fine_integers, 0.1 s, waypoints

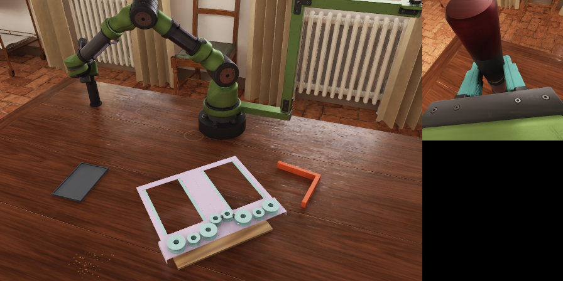R 17 -530 898, -73 -45 -52, -53 85 1, 38. Camera 1028 359 1478, -76 -30 -58, -35 93 -1
1746,-53002,89810,5926,-20500,3230,3763

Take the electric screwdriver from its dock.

1774,-53139,91364,5889,-20518,3262,2763
